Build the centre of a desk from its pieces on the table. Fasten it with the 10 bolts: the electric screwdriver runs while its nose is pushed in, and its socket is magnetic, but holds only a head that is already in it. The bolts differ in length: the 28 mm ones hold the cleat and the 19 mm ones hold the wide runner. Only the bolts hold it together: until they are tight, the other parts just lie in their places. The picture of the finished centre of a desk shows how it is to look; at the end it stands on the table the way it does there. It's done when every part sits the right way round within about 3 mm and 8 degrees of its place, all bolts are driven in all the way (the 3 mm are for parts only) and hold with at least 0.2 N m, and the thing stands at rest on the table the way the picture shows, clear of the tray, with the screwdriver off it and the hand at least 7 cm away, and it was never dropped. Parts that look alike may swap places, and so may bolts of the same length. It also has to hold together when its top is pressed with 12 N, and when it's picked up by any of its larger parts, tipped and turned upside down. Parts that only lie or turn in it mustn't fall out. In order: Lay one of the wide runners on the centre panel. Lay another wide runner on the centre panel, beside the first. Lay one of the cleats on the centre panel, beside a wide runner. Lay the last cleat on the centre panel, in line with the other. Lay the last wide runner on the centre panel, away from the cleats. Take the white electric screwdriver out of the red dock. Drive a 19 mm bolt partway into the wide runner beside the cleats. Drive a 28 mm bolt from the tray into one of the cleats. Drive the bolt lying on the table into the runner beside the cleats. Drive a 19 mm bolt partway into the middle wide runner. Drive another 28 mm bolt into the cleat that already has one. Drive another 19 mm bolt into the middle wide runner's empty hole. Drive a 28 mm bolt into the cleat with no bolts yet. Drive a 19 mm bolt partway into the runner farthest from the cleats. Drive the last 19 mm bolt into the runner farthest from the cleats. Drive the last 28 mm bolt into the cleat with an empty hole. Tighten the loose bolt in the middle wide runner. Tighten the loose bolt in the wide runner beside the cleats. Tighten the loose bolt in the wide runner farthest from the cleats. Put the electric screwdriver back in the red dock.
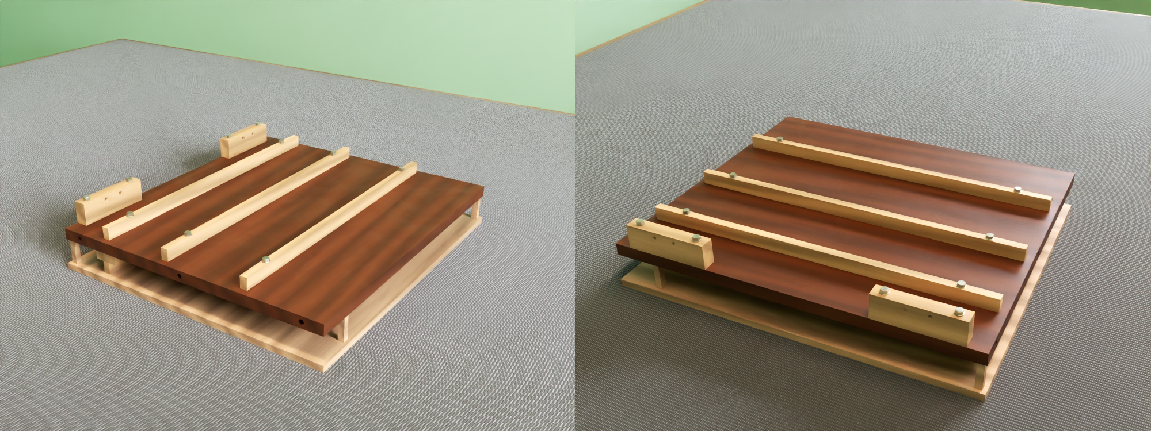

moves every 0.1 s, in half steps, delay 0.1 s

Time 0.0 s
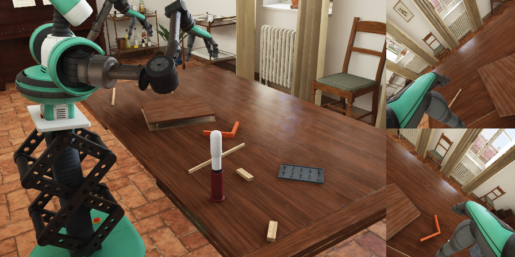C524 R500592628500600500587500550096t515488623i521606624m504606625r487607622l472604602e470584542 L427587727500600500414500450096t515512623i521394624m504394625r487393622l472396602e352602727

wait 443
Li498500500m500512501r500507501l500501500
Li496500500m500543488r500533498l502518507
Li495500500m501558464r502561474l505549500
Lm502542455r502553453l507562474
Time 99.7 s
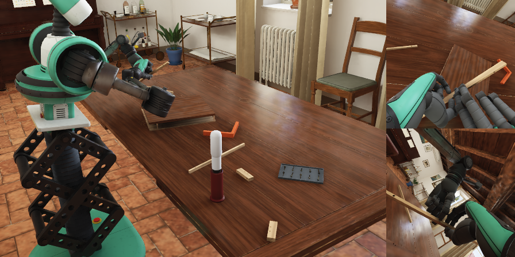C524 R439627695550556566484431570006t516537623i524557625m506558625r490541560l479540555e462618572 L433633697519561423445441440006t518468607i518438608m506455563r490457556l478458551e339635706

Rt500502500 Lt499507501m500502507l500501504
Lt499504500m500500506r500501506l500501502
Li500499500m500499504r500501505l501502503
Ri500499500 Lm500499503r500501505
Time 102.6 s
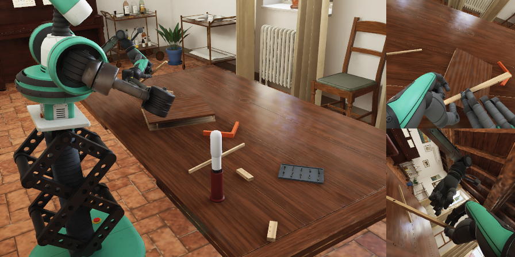C524 R439627695550556566484431570005t516537624i523556625m506558625r490541560l479540555e462618572 L431628703519561423445441440018t517476607i517431608m506456574r490460566l479461560e338630711

hold
hold
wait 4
Ri500498499
hold
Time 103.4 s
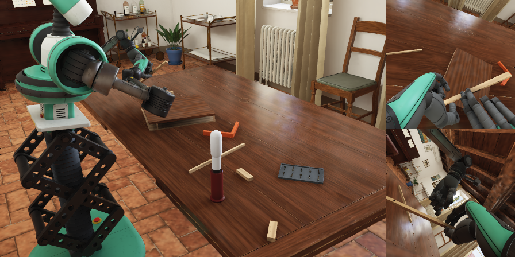C524 R439627695550556566484431570005t516537624i523556625m506558625r490541560l479540555e462618572 L431628703519561423445441440018t517476607i517431608m506456574r490460566l479461560e338630711

hold
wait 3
Rm500499500
hold
hold
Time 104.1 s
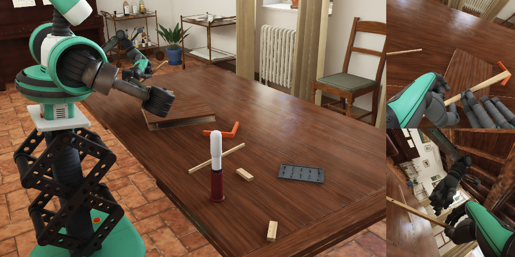C524 R439627695550556566484431570005t516537624i523556625m506558625r490541560l479540555e462618572 L431628703519561423445441440018t517476607i517431608m506456574r490460566l479461560e338630711

hold
Ri500499500
hold
hold
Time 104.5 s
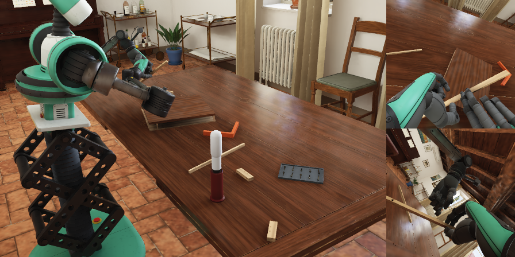C524 R439627695550556566484431570005t516537624i523556625m506558625r490541560l479540555e462618572 L431628703519561423445441440018t517476607i517431608m506456574r490460566l479461560e338630711

hold
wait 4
Ri500498499
hold
hold
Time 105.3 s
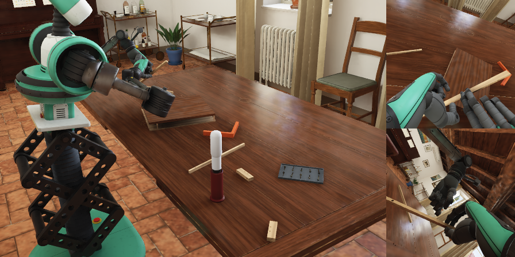C524 R439627695550556566484431570005t516537624i524556625m506558625r490541560l479540555e462618572 L431628703519561423445441440018t517476607i517431608m506456574r490460566l479461560e338630711

hold
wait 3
L499500502
R504500499497498501500 L499502508504500501500
R509502499494496504500 L500502519506500500500
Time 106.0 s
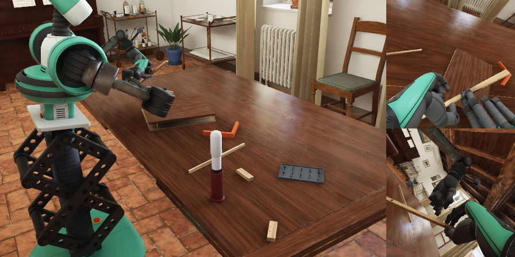C524 R439627695550556566484431570005t516537624i524556625m506558625r490541560l479540555e462618572 L431628704518561423445442440018t517476607i517431608m506456574r490460566l479461560e338630711

R520500497488496509500 L500504542512502502500
R527500495483494511500 L502506566520504503500
R534498495478492515500 L502512584526504505500
R539498493474492518500 L501516594528504504500
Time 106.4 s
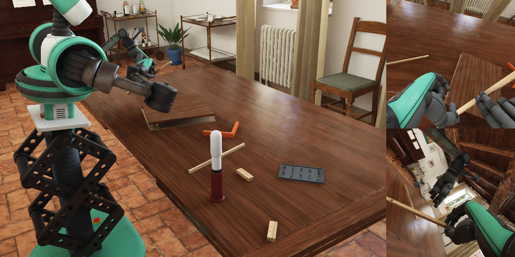C524 R443628694544565562486437576005t516537624i524556625m506558625r490541560l479540555e465613570 L431630715516570430445447435018t517476607i517431608m506456574r490460566l479461560e338627714

R541496491472490520500 L500516596530504504500
R546498491472490520500e526412492 L501516594532504505500
R545500493471490522500 L500514596532504505500
R545504493471490522500 L502514596532502505500
